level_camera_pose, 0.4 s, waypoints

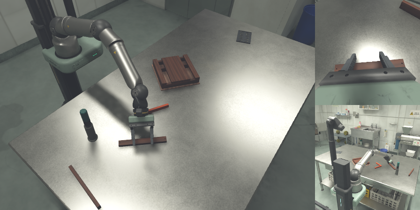R -61 895 569, 7 71 -70, -100 0 -10, 70. Base. Camera 933, 0 75 66, 100 0 0
R485724392507571430400500490070 B500500500

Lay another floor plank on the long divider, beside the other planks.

R484729393507571430400500490070
